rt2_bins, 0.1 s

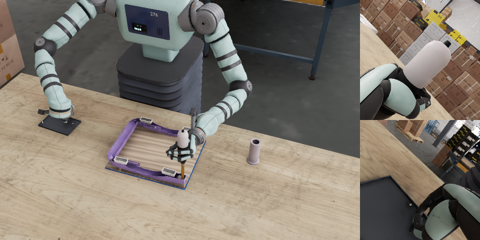R 412 -237 8, -5 -19 -98, -98 -19 9, 0, tips 15 32 90, 16 43 92, 5 37 55. L 591 302 177, 71 -70 1, -70 -71 3, 0, tips 13 -31 102, 17 -36 103, 4 -35 101. Base. Camera 1477 688 1132, -71 -28 -64, -37 93 1

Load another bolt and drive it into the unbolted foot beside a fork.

0 128 128 128 128 128 128 255 128 128 128 128 128 128 128 128 128 128 128 128 128 128 128 255 128 128 128 128 128 128 128 128 128 128 128 128
